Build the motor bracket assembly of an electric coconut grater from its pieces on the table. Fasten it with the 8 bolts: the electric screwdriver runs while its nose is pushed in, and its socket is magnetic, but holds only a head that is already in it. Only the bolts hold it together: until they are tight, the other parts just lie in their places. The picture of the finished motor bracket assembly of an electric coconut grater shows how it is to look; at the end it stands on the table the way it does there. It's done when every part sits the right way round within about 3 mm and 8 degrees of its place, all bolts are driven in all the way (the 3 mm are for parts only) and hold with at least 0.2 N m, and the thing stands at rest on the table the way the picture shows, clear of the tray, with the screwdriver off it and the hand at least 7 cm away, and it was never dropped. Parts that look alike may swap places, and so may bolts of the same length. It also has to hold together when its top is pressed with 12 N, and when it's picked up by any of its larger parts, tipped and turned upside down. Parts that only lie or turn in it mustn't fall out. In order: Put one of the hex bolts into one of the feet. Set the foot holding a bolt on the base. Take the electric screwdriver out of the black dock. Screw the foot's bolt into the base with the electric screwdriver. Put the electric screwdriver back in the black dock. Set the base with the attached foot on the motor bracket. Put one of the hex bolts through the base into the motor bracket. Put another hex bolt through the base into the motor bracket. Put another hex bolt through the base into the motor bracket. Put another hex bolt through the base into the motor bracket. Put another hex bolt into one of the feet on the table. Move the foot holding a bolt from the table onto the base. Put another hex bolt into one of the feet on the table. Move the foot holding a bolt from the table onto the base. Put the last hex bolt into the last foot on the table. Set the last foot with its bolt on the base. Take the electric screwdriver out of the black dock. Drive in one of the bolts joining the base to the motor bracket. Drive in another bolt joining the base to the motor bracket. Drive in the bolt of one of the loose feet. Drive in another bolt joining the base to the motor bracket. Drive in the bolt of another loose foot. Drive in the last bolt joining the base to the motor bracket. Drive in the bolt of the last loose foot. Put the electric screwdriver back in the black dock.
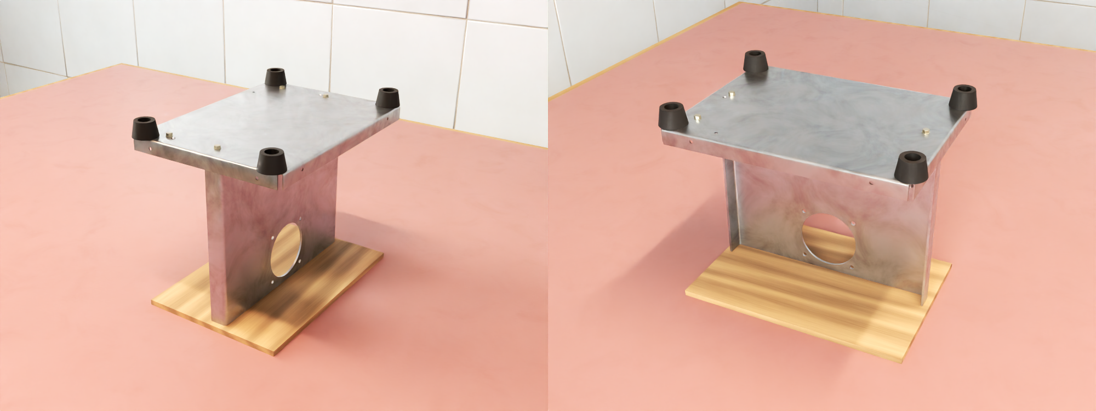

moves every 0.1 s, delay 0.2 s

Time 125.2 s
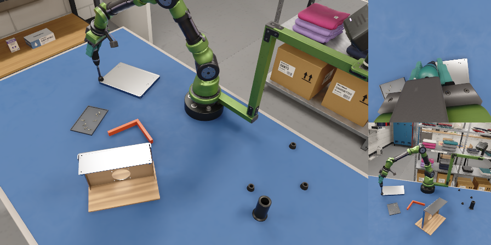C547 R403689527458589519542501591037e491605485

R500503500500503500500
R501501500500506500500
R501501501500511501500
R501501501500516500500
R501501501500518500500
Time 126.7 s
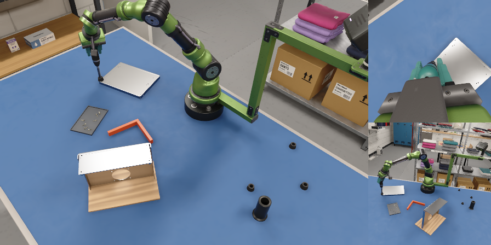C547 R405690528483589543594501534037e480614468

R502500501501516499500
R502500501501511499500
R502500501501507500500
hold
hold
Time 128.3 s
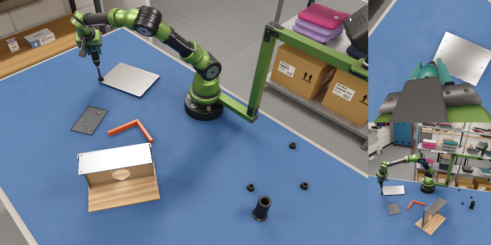C547 R406689528494589546599500513037e475619465

R500492500
hold
hold
hold
hold
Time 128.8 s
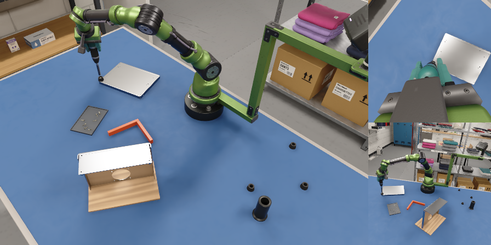C547 R406686528494589546599500513037e476618466

Re502497504
hold
hold
hold
hold
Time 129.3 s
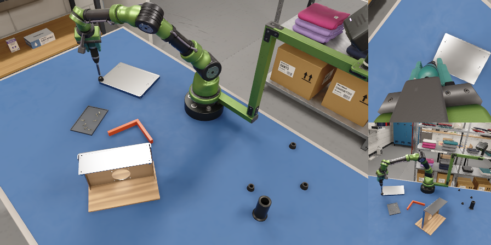C547 R406686528494589546599500513037e477617467

hold
hold
hold
hold
R500499500
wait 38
R500501500
R500504500
R500507499
R500507499
R500505499
hold
hold
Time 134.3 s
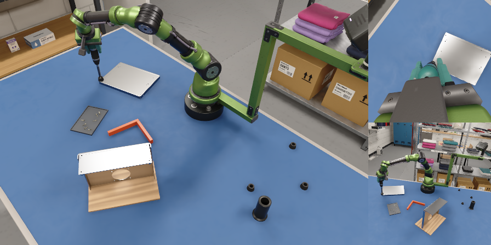C547 R406689528494589546599500513037e476618466

R500499500
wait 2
R500500500
R500501500
R500501501
hold
R501499501
hold
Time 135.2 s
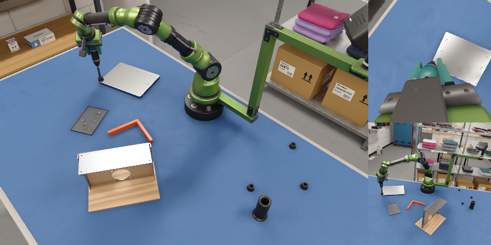C547 R406690528494589546599500513037e476618466

hold
hold
hold
hold
hold
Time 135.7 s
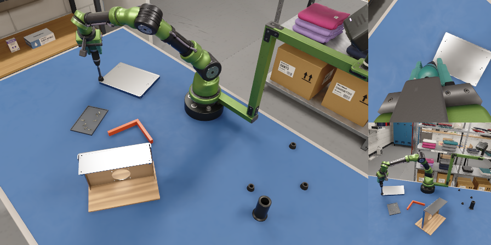C547 R406690529494589546599500513037e476618466

hold
hold
hold
hold
hold
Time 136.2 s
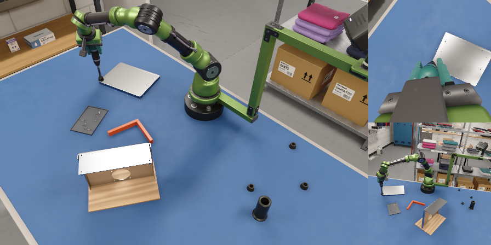C547 R406690529494589546599500513037e476618466

hold
R499499500
R499498499
R500495499
R500492500
R499490500
R500491500
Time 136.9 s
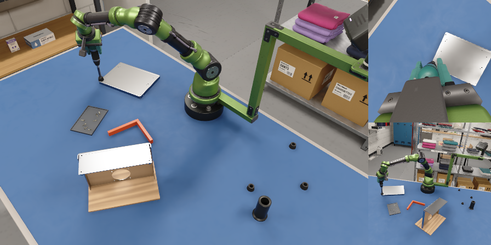C547 R406688528494589546599500513037e476618466

R500494500
hold
hold
hold
hold
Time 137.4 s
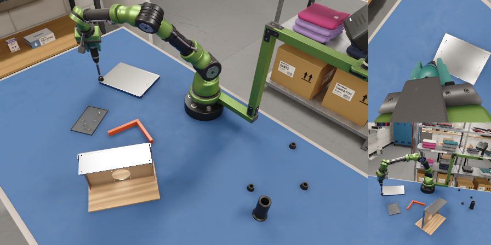C547 R406686528494589546599500513037e477617467

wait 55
R500501500
R501504500
R501506499
R500507499
R500505499
R500502500
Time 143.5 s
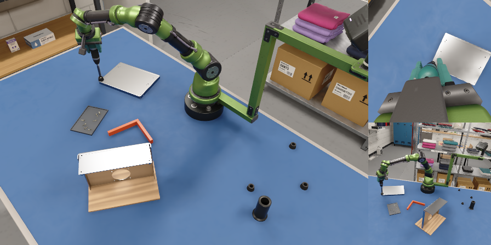C547 R406689528494589546599500513037e476618466

hold
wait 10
R500502500
R500504500
R501503500500502500500
R501501500500505500500
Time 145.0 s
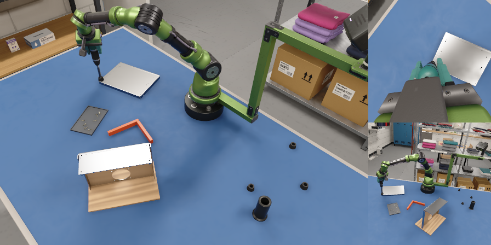C547 R406690528494589546599500513037e476618466

R501501500500510500500
R501501500500514500500
R502501500500517500500
R502501500501518500500
R502500500501518500500
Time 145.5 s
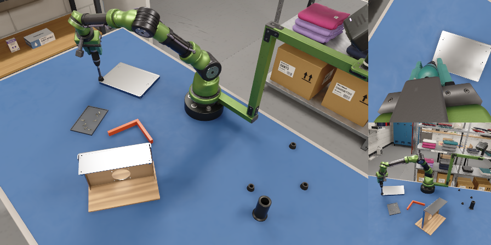C547 R407690528503589546600500493037e472622465

R502499500500518500500
R502499500500518500500
R501499499500517500500
R501499499500517500500
R502499499500518500500
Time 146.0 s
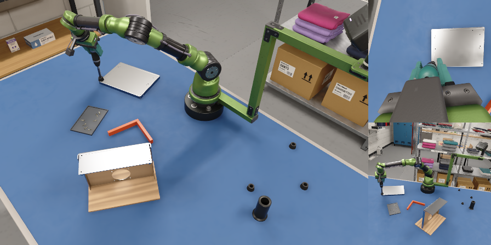C547 R408690528516589543593501464037e465630466

R502499499500518500500
R501499499500518500500
R501499499500518500500
R501499499500517500500
R501500500500513500500
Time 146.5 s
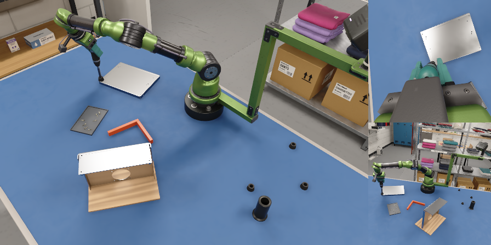C547 R408690527531589534574500433037e459636471

R500500500500509500500
R500499500
hold
hold
hold
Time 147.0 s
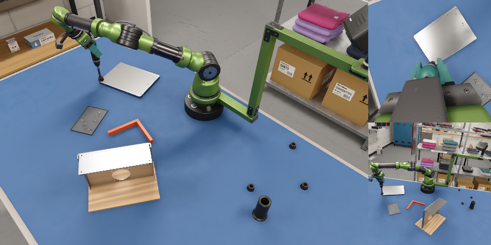C547 R409690527536589530564500423037e457639474

Re502496502
hold
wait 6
R500500500
R500501500
hold
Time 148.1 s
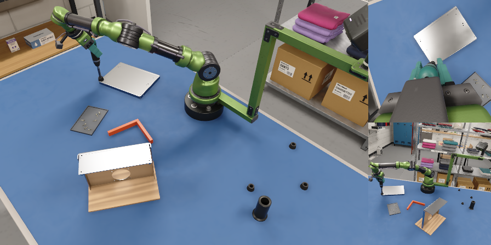C547 R409690527535589530564500423037e458638475

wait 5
R500502500
R500503500
R500504500
R500504500
R500504500
R500504500
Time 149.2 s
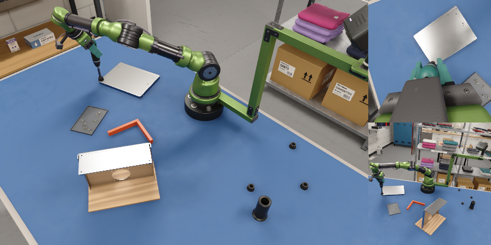C547 R409691527536589530564500423037e458638475

R500504500
hold
R500504500
hold
R500504500
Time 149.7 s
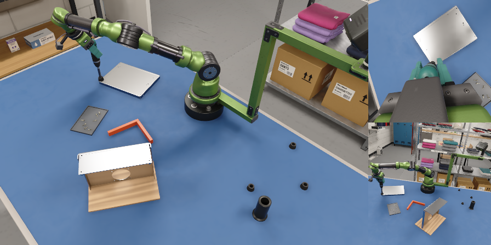C547 R409691527536589530564500423037e457638475

hold
R500504500
hold
R500505500
hold
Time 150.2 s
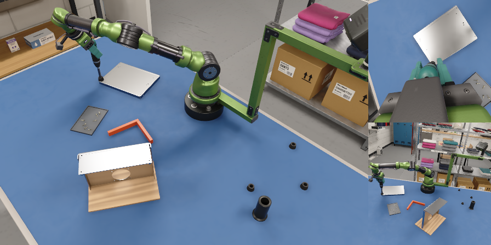C547 R409692527536589530564500423037e457639475

hold
hold
R500504500
R500505500
hold
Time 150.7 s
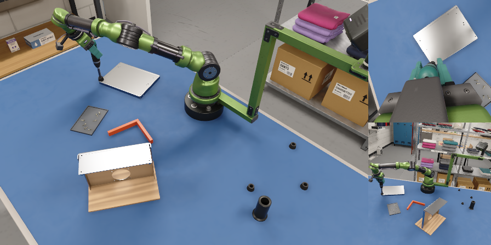C547 R409692527536589530564500423037e457639475

hold
hold
R500505500
hold
hold
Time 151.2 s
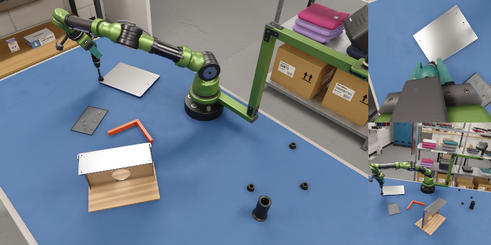C547 R409692527536589530564500423037e457639475

R500505500
hold
hold
R500505500
R500506500
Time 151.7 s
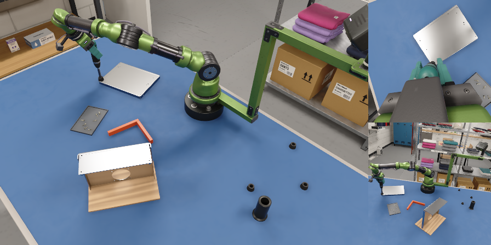C547 R409692527536589530564500423037e457639475

hold
hold
hold
R500506500
hold
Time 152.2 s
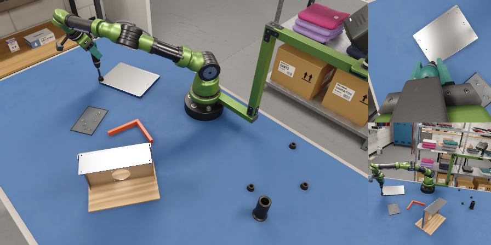C547 R409693527536589530564500423037e457639475

hold
hold
R501506499
hold
hold
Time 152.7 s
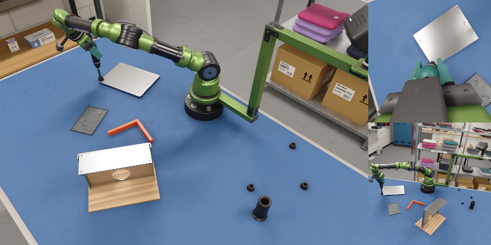C547 R409693527536589530564500423037e457639475

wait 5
Re502494506
R500505500
R500502500
R501499500
R502497500500501501500
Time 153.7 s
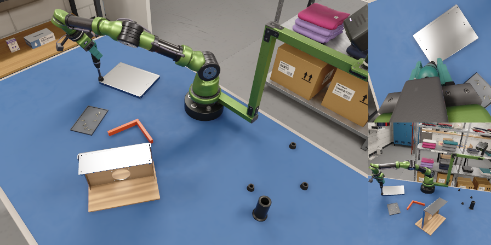C547 R409692527536589530564500423037e458637476

R503498499500501502500
R505499499501500504500
R506499498501500506500
R507499498501500506500
R507499498501500506500
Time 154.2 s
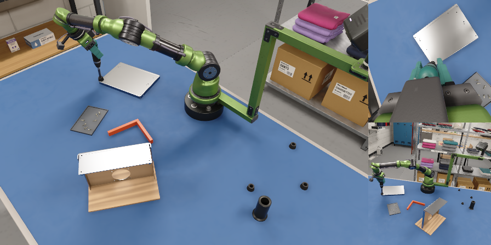C547 R410692527531590530563504423037e462632473

R507499498501500506500
R506499499501500506500
R505500501499500505500
R504500503497500503500
R502501505495500502500
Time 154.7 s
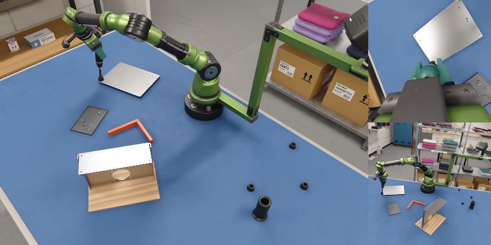C547 R414692526521593532563512423037e467626469

R501501507494500501500
R500500508495500500500
R499498505497500499500
R499498500501500498500
R499499495504500498500
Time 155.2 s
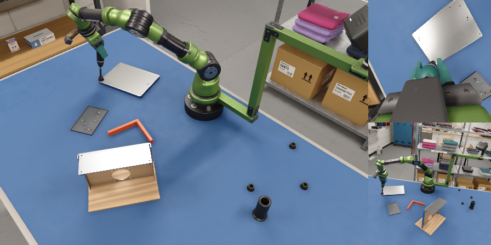C547 R414692529520595524563506423037e467625474

R501499493505500500500
R502498495504501502500
R501497498
R497497500500500497500
R494496502499500495500
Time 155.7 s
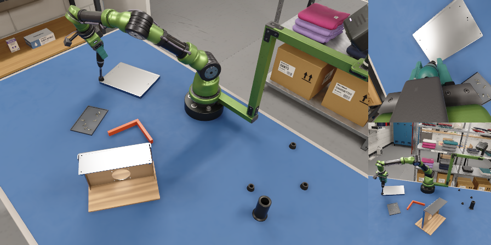C547 R414692527521593530562511423037e468625470

R493496502499500494500
R494496500499500495500
R496497499500500496500
hold
hold
